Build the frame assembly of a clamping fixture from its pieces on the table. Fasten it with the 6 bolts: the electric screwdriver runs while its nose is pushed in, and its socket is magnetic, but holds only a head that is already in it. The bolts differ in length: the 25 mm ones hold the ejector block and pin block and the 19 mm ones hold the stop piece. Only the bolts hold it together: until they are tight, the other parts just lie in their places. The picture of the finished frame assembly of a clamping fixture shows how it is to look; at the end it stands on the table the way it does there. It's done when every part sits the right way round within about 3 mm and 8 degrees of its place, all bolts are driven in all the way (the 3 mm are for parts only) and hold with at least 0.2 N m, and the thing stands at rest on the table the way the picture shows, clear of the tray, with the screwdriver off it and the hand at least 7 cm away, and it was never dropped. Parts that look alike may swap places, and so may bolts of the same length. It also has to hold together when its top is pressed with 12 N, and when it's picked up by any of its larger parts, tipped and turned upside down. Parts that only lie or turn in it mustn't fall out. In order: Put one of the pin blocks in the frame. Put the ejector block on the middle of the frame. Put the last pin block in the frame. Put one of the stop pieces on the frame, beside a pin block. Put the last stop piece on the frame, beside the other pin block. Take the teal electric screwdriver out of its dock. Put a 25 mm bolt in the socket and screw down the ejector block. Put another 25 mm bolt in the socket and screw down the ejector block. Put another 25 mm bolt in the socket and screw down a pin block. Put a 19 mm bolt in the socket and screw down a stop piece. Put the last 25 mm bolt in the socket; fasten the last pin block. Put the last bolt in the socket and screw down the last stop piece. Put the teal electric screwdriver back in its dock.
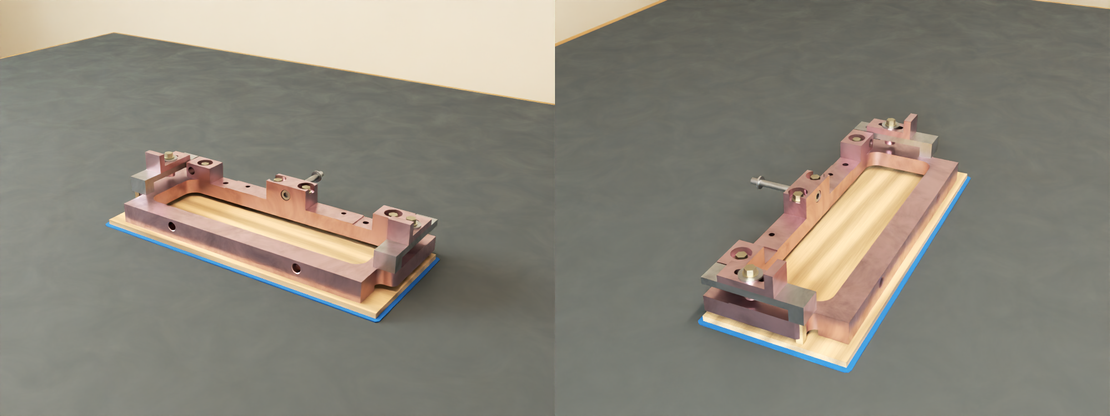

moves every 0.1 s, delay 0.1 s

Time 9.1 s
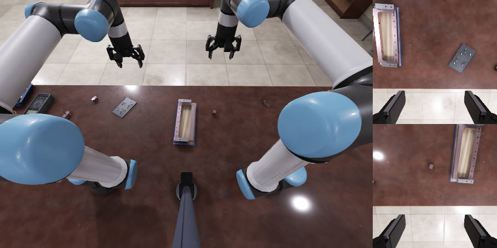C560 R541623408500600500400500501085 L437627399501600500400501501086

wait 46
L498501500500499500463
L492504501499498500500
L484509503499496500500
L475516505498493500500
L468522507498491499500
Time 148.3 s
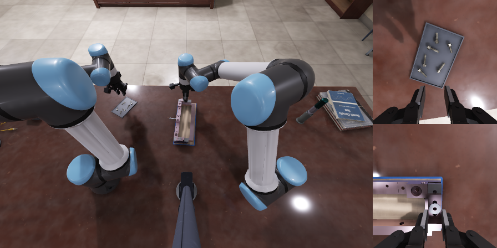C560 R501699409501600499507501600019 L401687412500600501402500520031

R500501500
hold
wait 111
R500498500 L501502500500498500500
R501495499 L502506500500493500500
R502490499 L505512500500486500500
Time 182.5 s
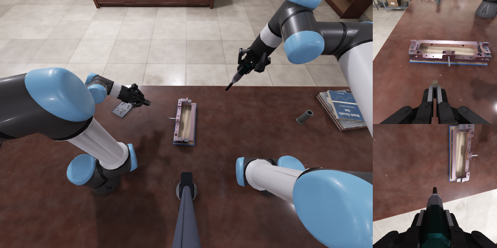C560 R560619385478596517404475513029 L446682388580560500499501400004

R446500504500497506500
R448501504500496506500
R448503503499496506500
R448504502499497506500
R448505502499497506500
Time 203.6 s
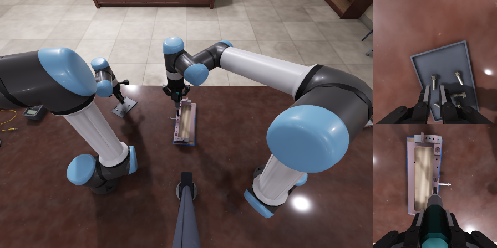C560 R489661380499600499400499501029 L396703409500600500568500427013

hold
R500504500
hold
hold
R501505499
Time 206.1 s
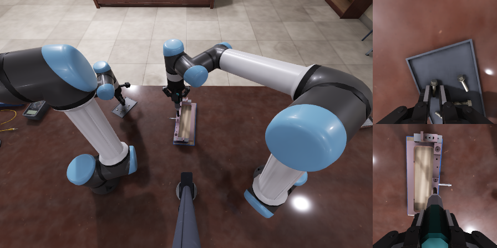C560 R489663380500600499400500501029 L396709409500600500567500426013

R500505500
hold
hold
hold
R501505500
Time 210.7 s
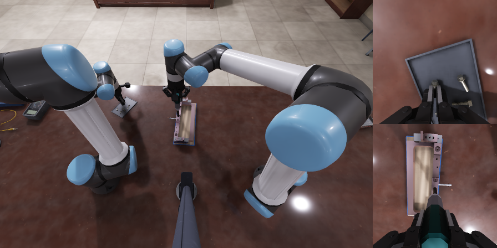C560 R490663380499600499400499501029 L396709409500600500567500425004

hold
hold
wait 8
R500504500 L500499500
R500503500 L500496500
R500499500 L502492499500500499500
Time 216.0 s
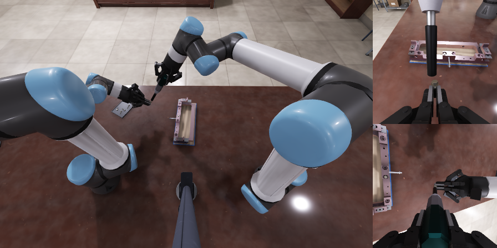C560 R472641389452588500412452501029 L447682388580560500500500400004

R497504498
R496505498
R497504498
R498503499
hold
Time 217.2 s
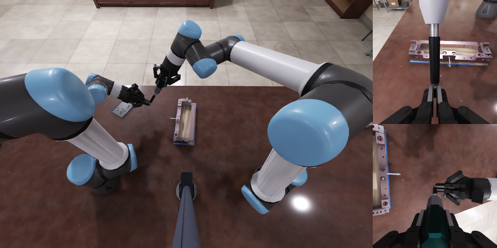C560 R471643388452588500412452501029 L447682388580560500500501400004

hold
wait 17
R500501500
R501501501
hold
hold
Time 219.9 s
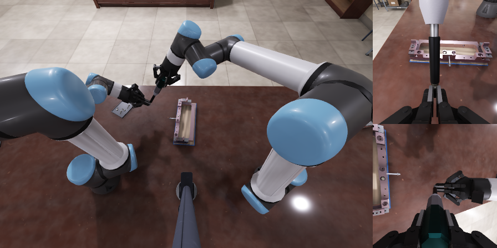C560 R470644388452588499412452501029 L447682388580560500500501400004

R497505500 L501498500
hold
R499503500
R500501500
R501499500
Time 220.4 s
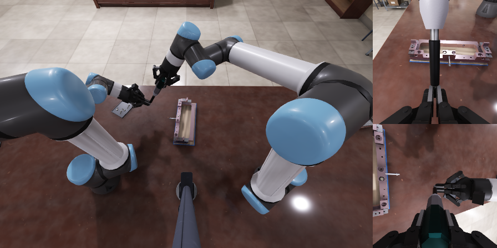C560 R470645388452588499412452501029 L447682388580560500500500400004

hold
hold
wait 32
L500500500500500500514
L500500500500500500512
R500500500
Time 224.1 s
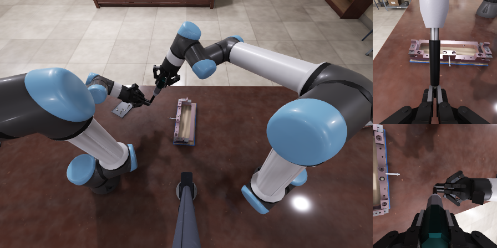C560 R470645388452588500412452501029 L447682388580560500500500400017

hold
hold
R500498500
R501497500
R501497500 L498498500
R502497500 L494495500
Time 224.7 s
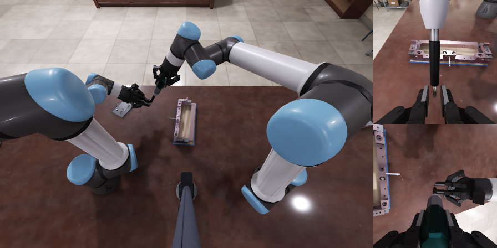C560 R470644388452588500412452501029 L447682388580560500500500400018

R505495498500500499500 L487494501497499502500
R510493495500500496500 L480495502493497506500
R517495487499501490500 L475501505488493511500
R523499479499501483500 L471507508483489517500
R527506473499500478500 L470513511480484521500
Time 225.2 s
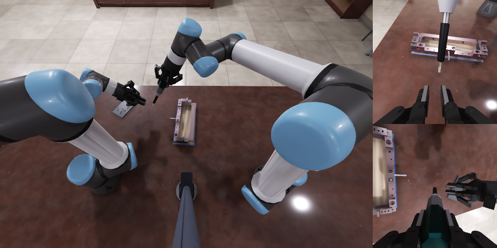C560 R473642387456590500410456501029 L440680389576565498503494400018

R528512471500500475500 L471516512480481523492
R525516474500499477500 L471517512482478525500
R518517481500499483500 L471516511486476525500
R510515489500499490500 L471516511489473525500
R504512495500500496500 L471516512492471525500
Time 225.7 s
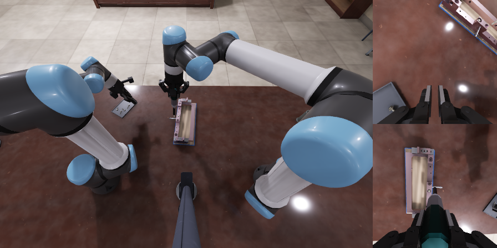C560 R488649373496600500400496501029 L423688395545589492548469418010

R501506499 L472516511496471524500
R500502500 L473516510499471523500
L478517509501475519500
L483520507502481514500
L489518504502488509500
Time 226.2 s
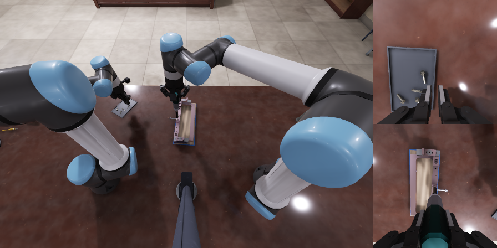C560 R489652371499600500400499501029 L408697401509600498590491457010

L495514502501494505500
L498509501
hold
L500500500
hold
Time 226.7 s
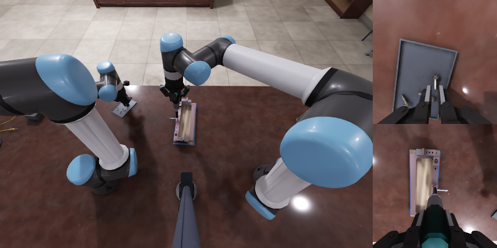C560 R489652371499600500400499501029 L405704402501600500595499468010

hold
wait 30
R501501500
R502503500
R501504500
R500504500
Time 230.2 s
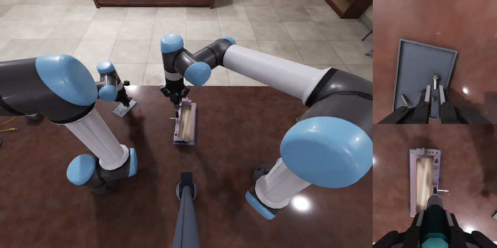C560 R489654371499600500400499501029 L405704402501600500595499468010

R500504500
R500505500
R500505500
R500504500
R500503500
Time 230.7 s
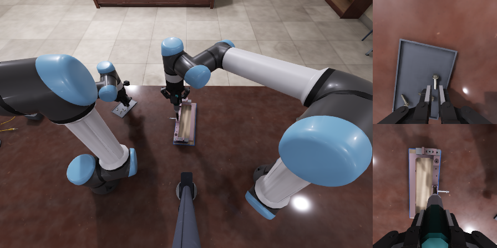C560 R489656371499600500400499501029 L405704402501600500595499468010

R500503500
R500503500
R500504500
R500504500
R500505500
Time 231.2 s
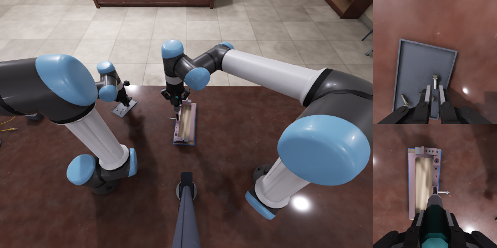C560 R489659371499600500400499501029 L405704402501600500595499468010

R500505500
R500505500
R500505500
R501506500
hold
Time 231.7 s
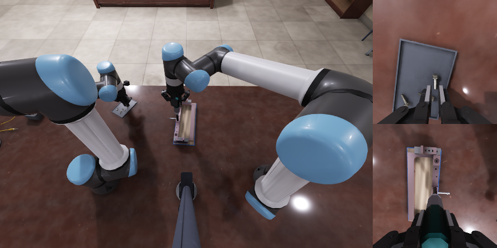C560 R489661371499600499400499501029 L405704402501600500595499468010

hold
R500504500
hold
R500504500
R500505500
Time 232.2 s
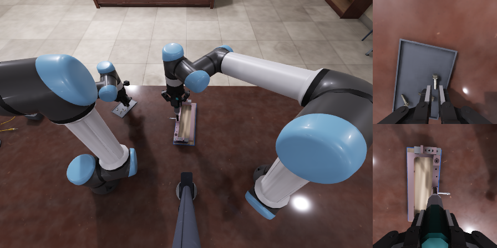C560 R489662371499600499400499501029 L405704402501600500595499468010

hold
hold
hold
hold
hold
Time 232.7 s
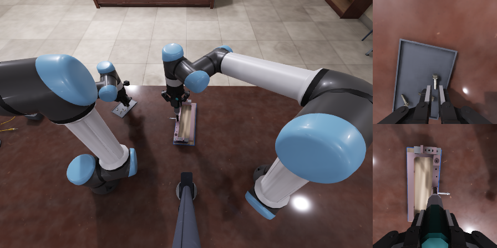C560 R489662371499600499400499501029 L405704402501600500595499468010

hold
L500501500
R501504500 L500503500
R501505500 L500505500
L500508501
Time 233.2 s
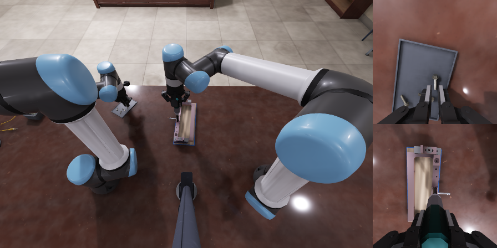C560 R489662371499600499400499501029 L405704402501600500595499468010

L500509501501501500500
L500509500
R500504499 L500507500
L500505500
R500504500 L500503500
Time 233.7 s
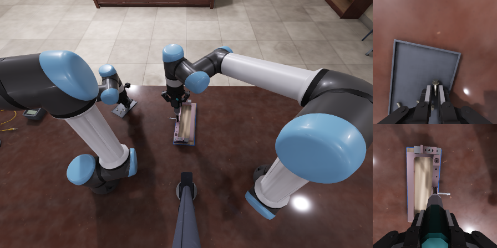C560 R489663371499600499400499501029 L405709402501600500594500467010

R500505500
L500501500500500500490
L500500500
hold
R501504500
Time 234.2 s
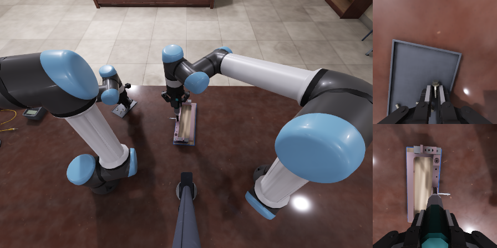C560 R489663371499600499400499501029 L405709402501600500594500467010

hold
R501504500
R500505500
hold
hold
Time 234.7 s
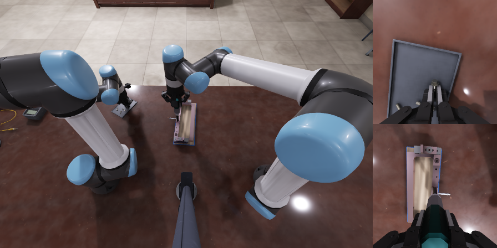C560 R489663371499600499400499500029 L405709402501600501594500467004

hold
hold
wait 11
R501503500 L500498500
R501501500 L500495500
R501498500 L502491499500501499500
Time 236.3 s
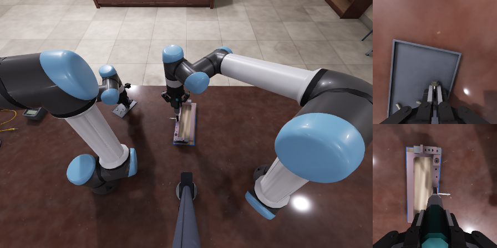C560 R489663371499600499400499501029 L405709402501600501594500467004

R500492500 L505487498499505497500
R499485502 L510483496499510494500
R499475506500500501500 L517482494499516489500
R497471512499500503500 L523483493500521485500
R493470520499500506500 L527484492501525481500
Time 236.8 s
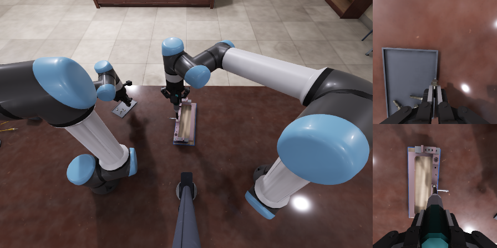C560 R489655373498600499400498501029 L411701400512599499586489450004

R488469526499501511500 L530484490503527479500
R485469531499501516500 L531484489505526478500
R481472529500500519500 L531484489508525477500
R479479522501500521500 L531484490511524477500
R478486514502500521500 L532484490514523476500
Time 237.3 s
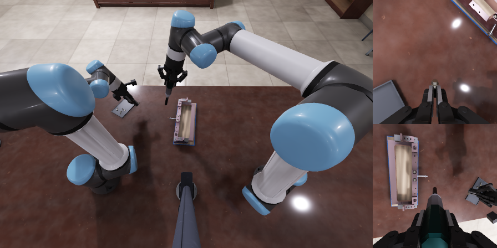C560 R481640387473596498404473502029 L427692395546589495545472415004

R480496505502499517500 L532484490516521477500
R484503500501499512500 L531484490517518478500
R490507499 L528486490517515480500
R495506499500500503500 L523488492515511483500
R498503499 L516491495511507488500
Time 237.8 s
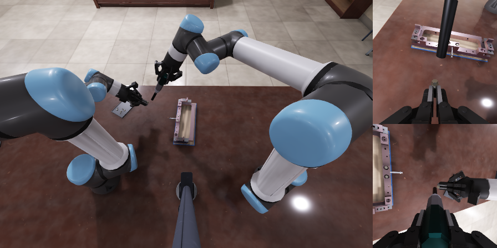C560 R473640389453588499412453500029 L442684390573569498508489401004

L509495497507504493500
hold
hold
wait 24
R500500500
R499501499
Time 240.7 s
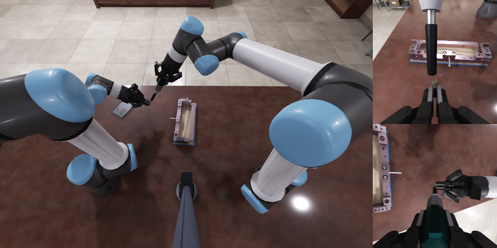C560 R472641389452588499412452500029 L446682388580560500500500400004

R498503498
R496504497
R496505498 L500499500
R497504499
R499503500
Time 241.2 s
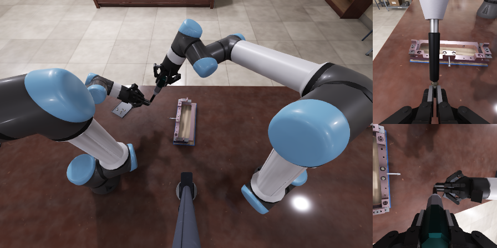C560 R471643388452588500412452500029 L446682388580560500500500400004

hold
hold
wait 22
R499500499
R498500499
R498500499
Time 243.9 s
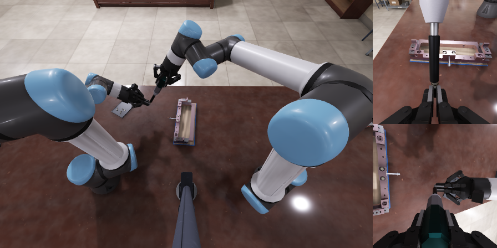C560 R471643388452588500412452500029 L446682388580560500500500400004

L501499500500500499500
hold
R500502501
R499503501
R499504501
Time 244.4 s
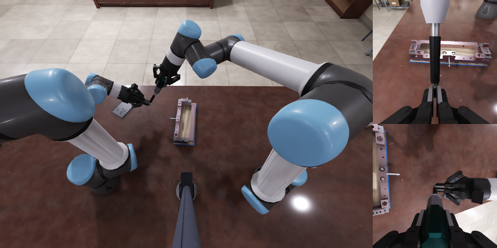C560 R470643388452588500412452500029 L446682388580560500500500400004

R498504500 L500499500
R497505500
hold
hold
hold
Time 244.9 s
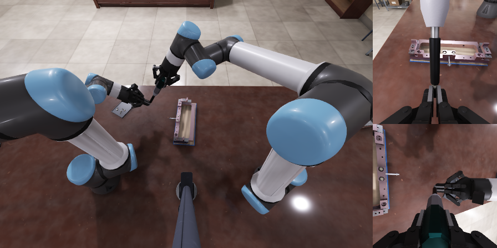C560 R470644388452588499412452500029 L446682388580560500500500400004

R500500500
R501499500
hold
hold
hold
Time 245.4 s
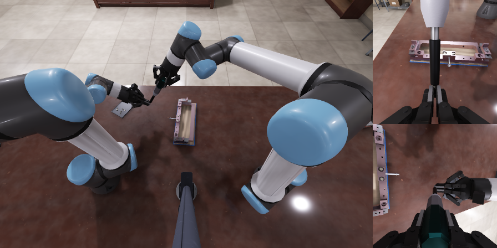C560 R470644388451587499413451500029 L446682388580560500500500400004

hold
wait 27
L500499500500500500514
L500500500500500500512
hold
hold
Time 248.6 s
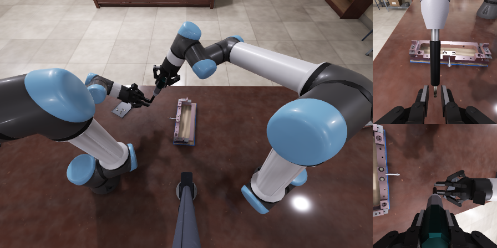C560 R470644388452588499412452500029 L446682388580560500500500400018

hold
R501498500
hold
R501497500 L499499500
R501496500 L496497500
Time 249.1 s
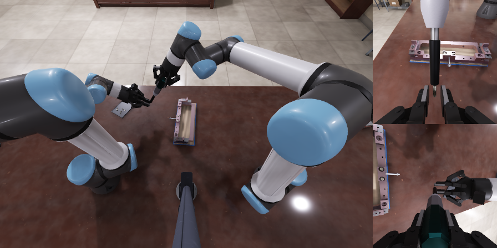C560 R470644388452588499412452500029 L446682388580560500500500400018

R505494502500500499500 L490495500499499501500
R510494505500501496500 L484494500496498503500
R518497510500501490500 L478498500491495507500
R526501515500501484500 L472503500486491512500
R531507521500500478500 L468509501483486516500
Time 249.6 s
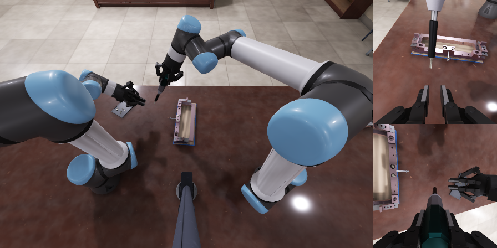C560 R475642390458591500409458501029 L440680388577564500505494400018

R533514525500500475500 L466513501481483519500
R529519523499500477500 L466515500481480521500
R522520518500500482500 L466515500482477522492
R512517511500499489500 L467515501485475522500
R505512505 L467515502488474522500
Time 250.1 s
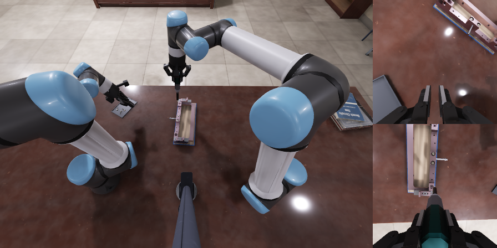C560 R490651402498600499400498501029 L420687388550586496547469418010

R501507502 L467515502490473522500
L468514503493472521500
L469514502496471520500
L471515501498472520500
L477515501499476517500
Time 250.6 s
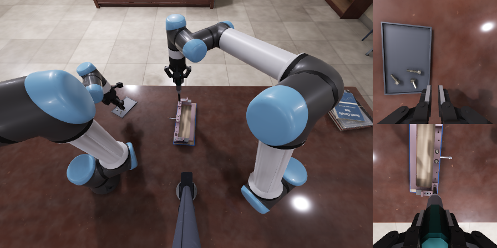C560 R491654403499600499400499501029 L403695389517598499589484458010

L483517501500481513500
L489516501501488508500
L495514500
L499509500500498502500
hold
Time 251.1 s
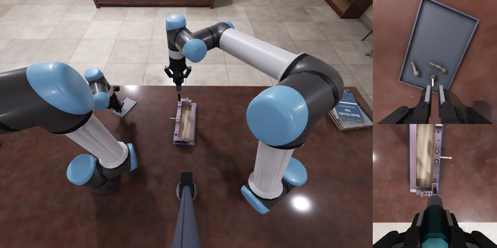C560 R491654403499600499400499501029 L396703389502600501598498481010

hold
hold
hold
hold
hold
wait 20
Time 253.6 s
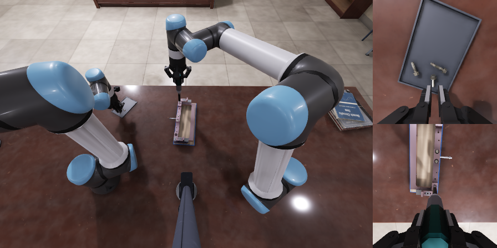C560 R491654403499600499400499501029 L396703389501600501598499482010

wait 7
R500500500
R500502500
R500504500
R500506500
R500506500
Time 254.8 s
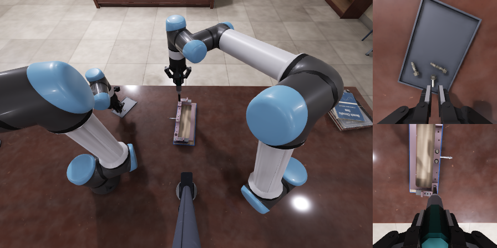C560 R491654403499600499400499501029 L396703389501600501598499482010

R500506500
R500505500
R500506500
R500506500
R500506500
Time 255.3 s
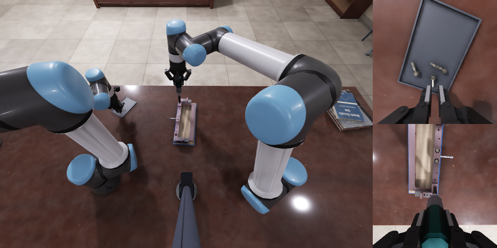C560 R491658403499600499400499501029 L396703389501600501598499482010

R500505500
R500506500
R500506500
R500506500
R500506500
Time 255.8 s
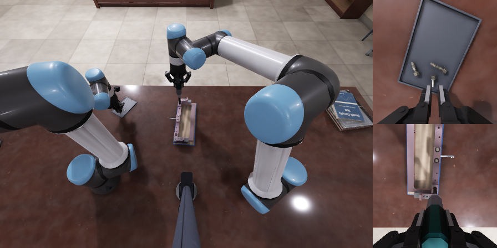C560 R491662403499600499400499501029 L396703389501600501598499482010

hold
R500504500
R500505500
hold
hold
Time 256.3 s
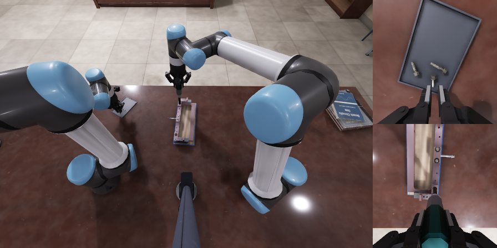C560 R491663403500600499400500501029 L396703390501600501598499482010

R500505500
hold
hold
R500505499
hold
